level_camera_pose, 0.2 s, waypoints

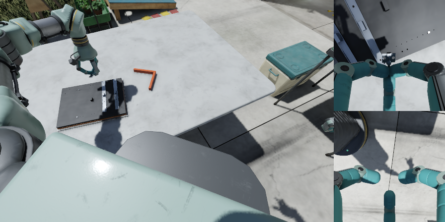R 445 348 154, 0 100 -1, 100 0 2, 30, tips 0 -23 133, 20 12 133, -20 12 132. L -363 518 529, -6 98 -17, -93 -11 -34, 0, tips 0 7 132, 7 -5 132, -7 -4 131. Base. Head 20 59. Camera 1378, 0 85 52, 100 0 0
R611587288500600499600500502030t500500500i500500500m500500500 L409629382494598483407489466000t500500500i500500500m500500500 B500500500 E500500

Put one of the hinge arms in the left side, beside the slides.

L401633385491598485423483438000t500497499i497504497m502501499 E499500
